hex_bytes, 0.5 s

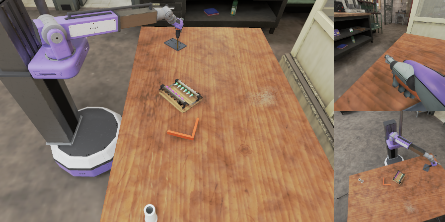R 68 836 1578, -18 83 52, 98 14 12, 0, tips 66 95 79, 21 36 73, 5 34 73, -11 33 72, -28 38 74. Base. Camera 1655, 0 75 66, 100 0 0

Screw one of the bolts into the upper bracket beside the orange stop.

7D480682E800800800FFF800800800800800800800800800800800800800800800800800800
